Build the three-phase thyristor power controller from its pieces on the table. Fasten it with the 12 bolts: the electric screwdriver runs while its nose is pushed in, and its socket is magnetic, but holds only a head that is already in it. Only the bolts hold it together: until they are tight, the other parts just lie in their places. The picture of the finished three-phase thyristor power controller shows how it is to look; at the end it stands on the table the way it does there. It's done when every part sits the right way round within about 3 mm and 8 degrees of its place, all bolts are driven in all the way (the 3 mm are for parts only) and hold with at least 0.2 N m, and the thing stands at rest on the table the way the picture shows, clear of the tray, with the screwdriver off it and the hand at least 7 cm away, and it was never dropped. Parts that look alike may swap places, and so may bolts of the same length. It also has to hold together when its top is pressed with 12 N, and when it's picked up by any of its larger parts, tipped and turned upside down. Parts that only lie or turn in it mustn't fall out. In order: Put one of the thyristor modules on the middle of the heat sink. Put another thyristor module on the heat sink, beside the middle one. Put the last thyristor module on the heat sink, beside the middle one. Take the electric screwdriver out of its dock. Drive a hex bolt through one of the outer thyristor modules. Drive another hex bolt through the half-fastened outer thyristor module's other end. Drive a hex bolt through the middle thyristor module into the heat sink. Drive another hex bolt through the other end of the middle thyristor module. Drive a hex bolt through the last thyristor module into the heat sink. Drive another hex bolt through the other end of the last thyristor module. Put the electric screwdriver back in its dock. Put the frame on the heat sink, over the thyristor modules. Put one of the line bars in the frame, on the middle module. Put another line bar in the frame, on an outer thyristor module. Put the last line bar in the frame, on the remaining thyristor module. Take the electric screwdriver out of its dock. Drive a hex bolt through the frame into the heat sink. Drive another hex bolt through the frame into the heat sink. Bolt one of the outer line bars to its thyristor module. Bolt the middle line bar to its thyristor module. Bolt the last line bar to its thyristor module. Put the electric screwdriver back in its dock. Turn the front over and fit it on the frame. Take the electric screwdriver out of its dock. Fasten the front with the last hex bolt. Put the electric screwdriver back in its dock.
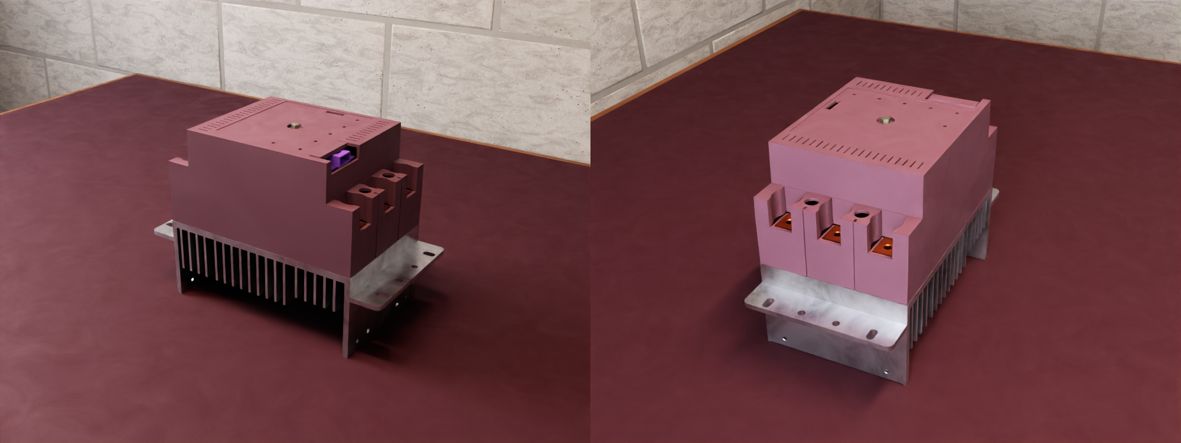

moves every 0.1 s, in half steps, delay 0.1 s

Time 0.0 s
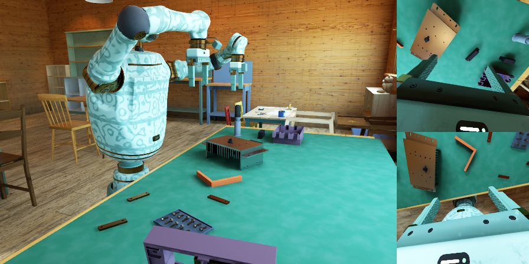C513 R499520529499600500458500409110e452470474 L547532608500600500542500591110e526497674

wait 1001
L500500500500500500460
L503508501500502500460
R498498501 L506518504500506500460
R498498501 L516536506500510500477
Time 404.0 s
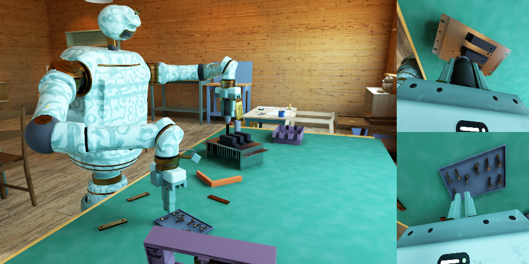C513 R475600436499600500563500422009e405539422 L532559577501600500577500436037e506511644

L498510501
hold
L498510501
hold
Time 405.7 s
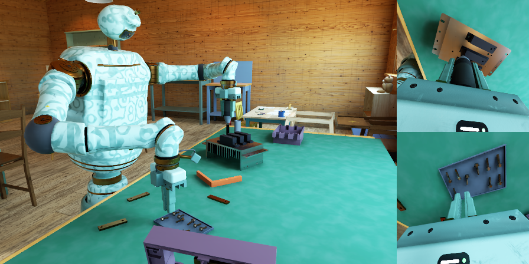C513 R475600436499600500563500422009e405539422 L532559577501600500577499436037e506511644

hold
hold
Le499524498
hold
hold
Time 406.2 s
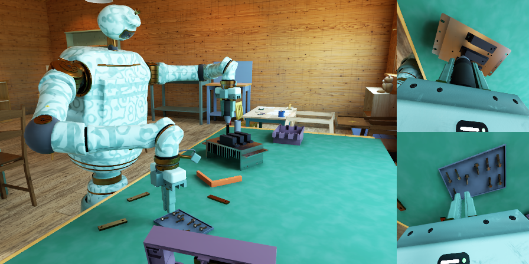C513 R475600436499600500563500422009e405539422 L532559577501600500577500436037e506513644

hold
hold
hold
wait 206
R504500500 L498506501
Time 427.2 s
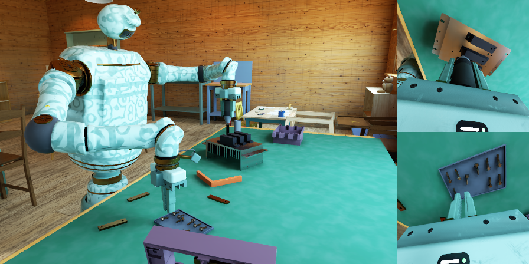C513 R475600436499600500563500422009e405539422 L532559577501600500577499436037e506514644

R513500501500498500500 L498500501
R526500500500494500500 L498486501
R542500497498490501500 L496468502
R551500498498488501500 L494452496
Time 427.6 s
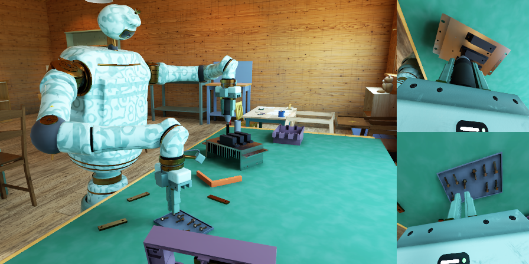C513 R480600436499600500565500424009e408540423 L532557577500600500577500436037e506513644

R549498498499488498500 L492442486
R542498497499490498500 L487446464500496500500
R527500497500492500500 L478456444500494500500
R514500498 L470464426500494500500
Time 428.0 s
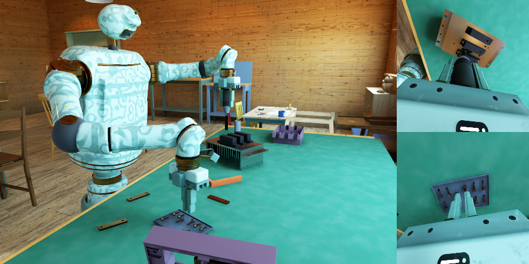C513 R490600435499600499571500430009e418541427 L530546572500600500578500438037e508507640

L463470414500494500500
L461476408498492501500
R498498501499500498500 L461480408498492501500
L461484408498492501500
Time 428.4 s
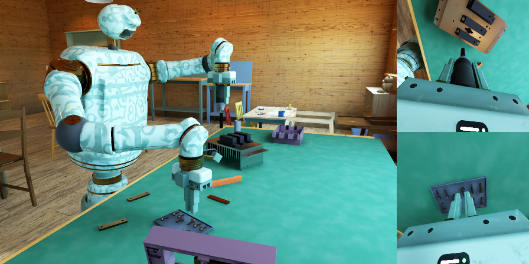C513 R491600435499600499572500431009e420541428 L522540552500600500581500442037e514501625

L460492406500492500500
L461494404499492498500
L458492403497492499500
L458490403497492499500
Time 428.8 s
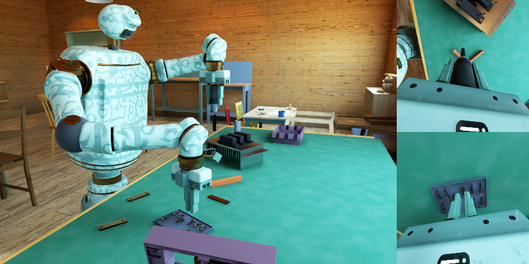C513 R491600435500600499572500431009e419541428 L513539531500600500585500447037e517495605

L458492403497492499500
L458492403498492501500e483494405
L459492404498492501500
L462492412497492499500
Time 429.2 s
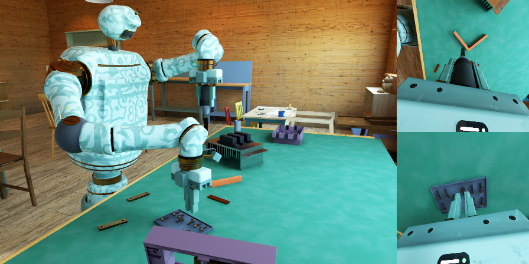C513 R491600435500600499572500431009e419541428 L504538510499600500588501452037e514492584

L467490423497492499500
R498500501 L475492441497494499500
L486494462
L494496481
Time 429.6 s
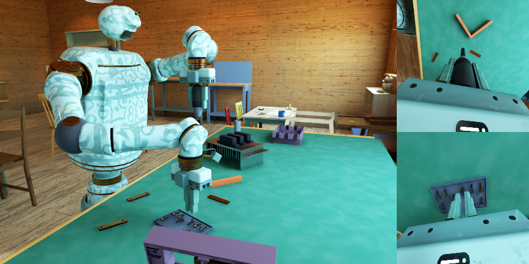C513 R491600435500600499572500431009e419541427 L497536494500600500590500457037e507490567

L498496494
hold
hold
hold
hold
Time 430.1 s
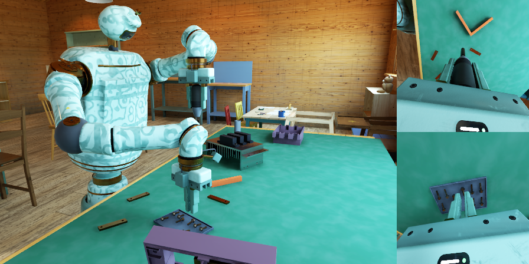C513 R491600435500600499572500431009e419541427 L497536493500600499590500457037e506490565

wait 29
R498502501
R497506497
R494514496
R492522492
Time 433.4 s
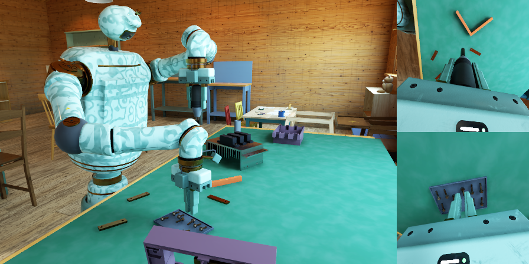C513 R491601434500600499572500431009e419542427 L497536493500600499590500457037e506490565

R493524494
R494524496
R496520500500498500500
R498514501
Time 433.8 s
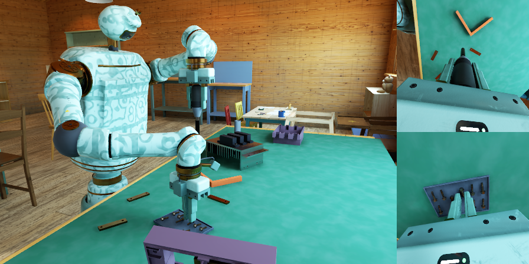C513 R490606433499600499572500431009e418544428 L497536493500600499590500457037e506490565

R499510503
R499506503
hold
hold
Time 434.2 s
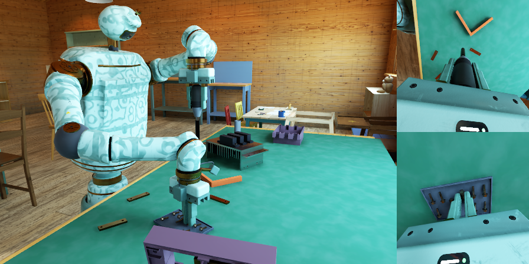C513 R490609433499600499572500431009e418545429 L497536493500600499590500457037e506490565

R500498500500500500491
hold
hold
hold
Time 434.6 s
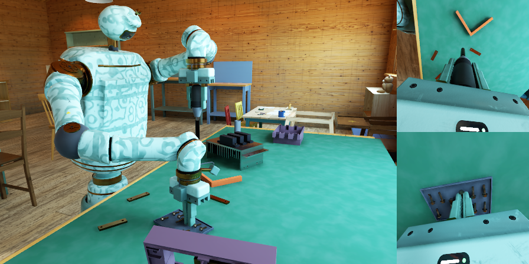C513 R490609433499600499572500431004e418545429 L497536493500600499590500457037e506490565

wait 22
R498496501
R498486501
R501476506503500497500
R503464516511498491500
R506458530520498487500
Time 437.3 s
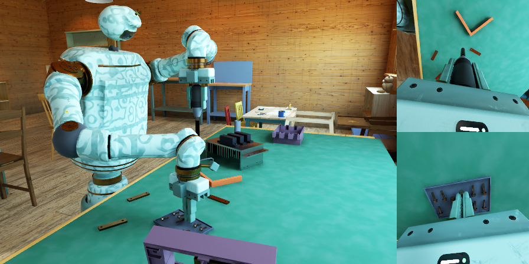C513 R490606434501600501573500431004e418544428 L497536493500600499590500457037e506490565

R510458548529496481500
R510460559535496474500
R511460565538496473500
R511460567540494472500
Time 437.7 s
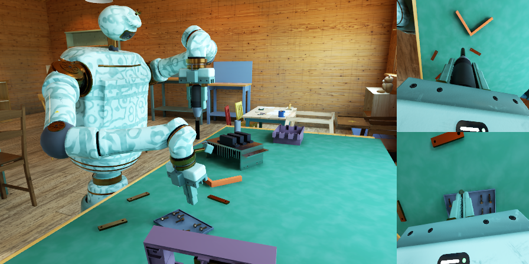C513 R492597445517596523575503433004e412544425 L497536493500600499590500457037e506490565

R511460567539494470500
R511458567540494467500
R511458567540496467500
R511458565540496467500
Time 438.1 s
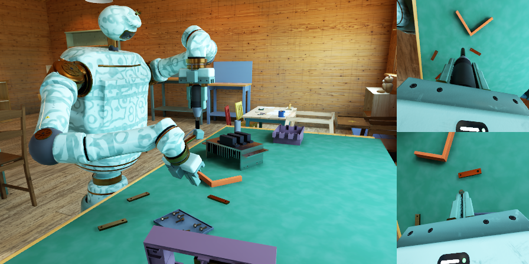C513 R495588460536578550578504438004e404548425 L497536493500600499590500457037e506490565

R510456563539496468500
R510456563539496468500e478546529
R510456563539498468500
R509458561539498468500
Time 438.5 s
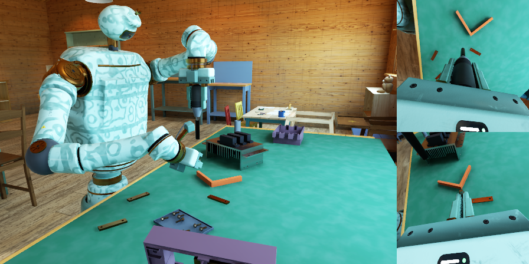C513 R498578474550550571581502441004e399556429 L497536493500600499590500457037e506490565

R510464559536498472500
R513470555527500477500
R514482548519500483500
R512492538511500491500
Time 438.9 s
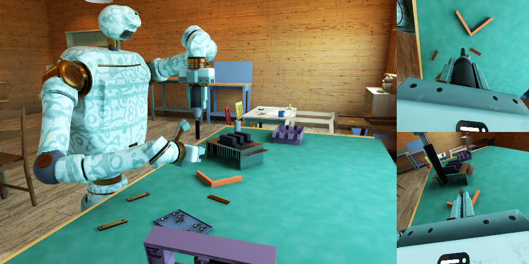C513 R501571486557523579581500442004e397566438 L497536493500600499590500457037e506490565

R510498524505500496500
R506500513
R502500506
hold
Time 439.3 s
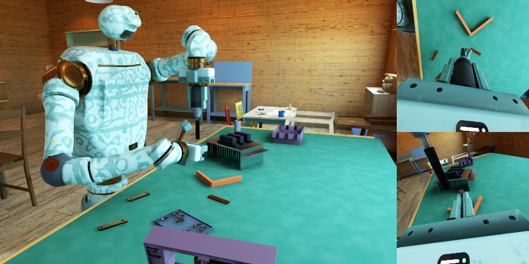C513 R503571490557518580581499442004e399570442 L497536493500600499590500457037e506490565

hold
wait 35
L498496501500498500500
L504498498500494500500
L510500493500488500500
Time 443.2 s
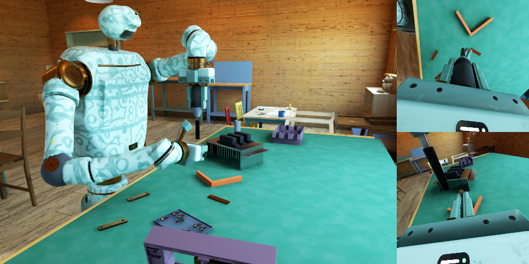C513 R503571490557518580581499442004e400570442 L497536493500600499591500458037e506490565

L519502489500480500500
L524504485500474500500
L519504489500478500500
L509502496499486498500
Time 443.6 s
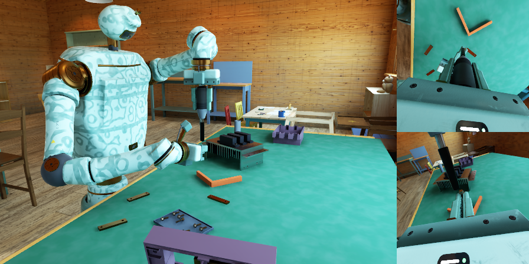C513 R503571490557518580581499442004e400570442 L501537490500600500596500473037e504490563

L504502498
hold
R498498501
hold
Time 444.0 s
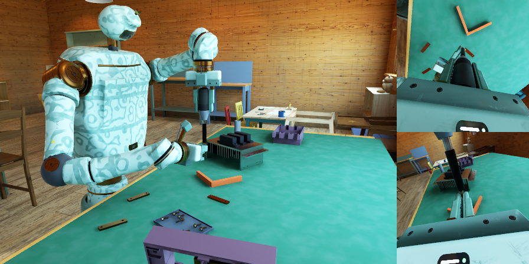C513 R503571490557518580581499442004e400570442 L502538489500600499597499477037e504490562

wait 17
L498498501
L498502501
L496504502
L496504502500496500500
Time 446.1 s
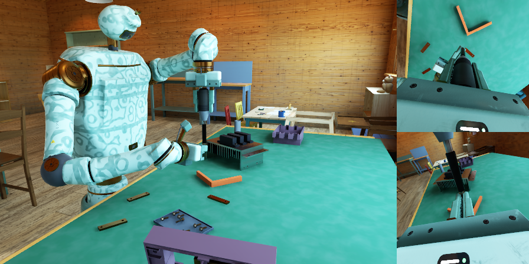C513 R503571490557518580581499442004e400570442 L502539489500600499597499477037e504491562

L498502501500488500500
L498500501500480500500
L498500501500474500500
L498500501500470500500
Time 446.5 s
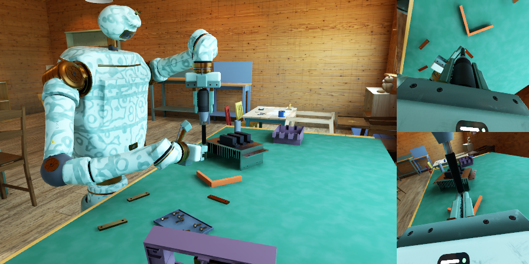C513 R503571490557518580581499442004e400570442 L502539489500600499599500488037e504490562

L498500501500468500500
L498498501500472500500
L498496501500478500500
L498496501500486500500
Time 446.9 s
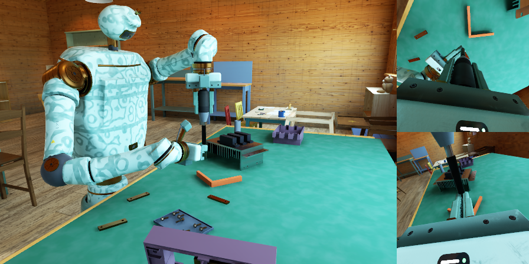C513 R503570490557518580581499442004e400570442 L502540489501600500599499510037e503488562

hold
hold
hold
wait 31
R500500500500500500515
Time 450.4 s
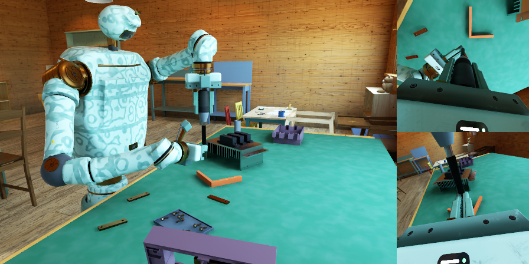C513 R503570490557518580581499442004e400570442 L502540489501600500599499514037e503487562

R501500502500500500510
hold
R497498497
R492496491
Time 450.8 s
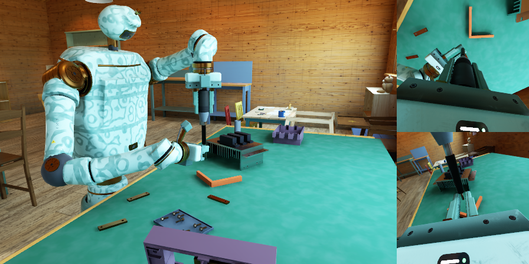C513 R503571490557518580581499442014e400570443 L502540489500600500599500515037e503487562

R486498482492498497500
R482502473483494490500
R478510468469490483500 L503498507
R476518465455484476496 L509500516
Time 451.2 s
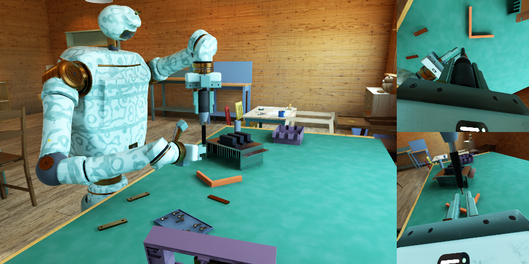C513 R500571485556522580583490445014e398568440 L502540490500600500599500514037e503487562

R475522463445476469500 L519500533
R477528462440470467500 L534498553
R477528462440466467500 L545500570
R476528460441462469500 L552504580501498502500
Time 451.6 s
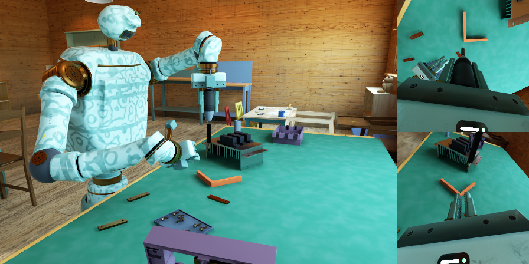C513 R495577477549544576584452474009e396564436 L508540498501600499599499515037e507487569

R476528458444458470500 L556504585
R476526458446454471500 L557502587
R476526460447450473500 L554502586
R474526459449448476500 L553502588
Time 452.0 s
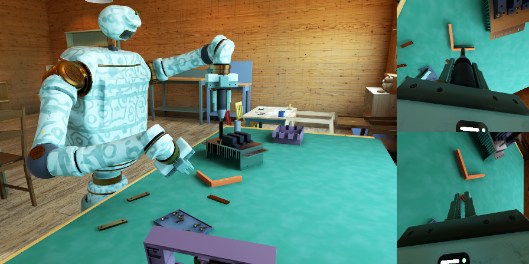C513 R489583467537565566569433526009e397560432 L521542517500600499599500515037e514489587

R476524458452444479500 L553502588
R476526458455440480500 L553506588
R476524458457438481500 L553506588
R474522459459436485500 L555504587
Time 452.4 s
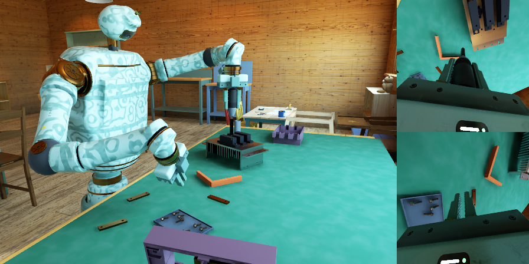C513 R484589458523582553535443574009e400556430 L533544536500600499599500515037e516492605

R474522459463434490500 L555504583
R475522456466432493500 L553508577
R473524457467430494500 L540512563
R474524459471430497500 L525514544
